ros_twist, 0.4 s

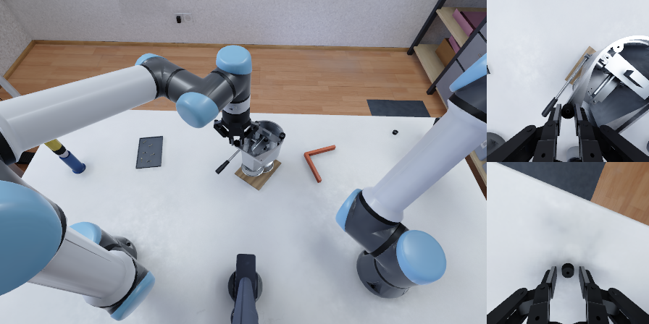R 550 -755 31, -1 1 -100, -94 -34 1, 35. L 389 40 222, 1 0 -100, 0 -100 0, 19. Camera -91 2 850, 53 2 -85, 3 -100 0

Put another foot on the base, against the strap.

right_twist: {linear: {x: 0.000, y: 0.000, z: -0.001}, angular: {x: -0.02, y: 0.00, z: 0.00}}
right_gripper: {position: 0.013}
left_twist: {linear: {x: -0.001, y: 0.000, z: -0.001}, angular: {x: 0.00, y: 0.00, z: 0.00}}
left_gripper: {position: 0.011}
